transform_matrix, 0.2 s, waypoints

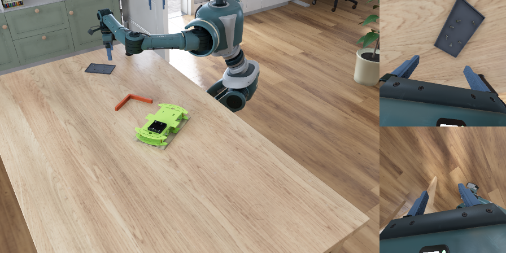R 557 -350 154, 1 0 -100, -86 -51 -1, 74. L 549 252 110, -1 0 -100, 48 -88 0, 110. Base. Camera -513 1783 1017, 29 -73 -61, -93 -37 0
right matrix: 0.514 -0.858 0.008 0.557 -0.858 -0.514 0.000 -0.350 0.004 -0.007 -1.000 0.154; gripper: 0.074
left matrix: 0.879 0.477 -0.006 0.549 0.477 -0.879 0.000 0.252 -0.006 -0.003 -1.000 0.110; gripper: 0.110
base: 0.000 0.000 0.000

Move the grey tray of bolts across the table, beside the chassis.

right matrix: 0.514 -0.858 0.007 0.557 -0.858 -0.514 0.001 -0.350 0.003 -0.007 -1.000 0.154
left matrix: 0.934 0.358 0.002 0.582 0.358 -0.934 0.004 0.258 0.003 -0.003 -1.000 0.091
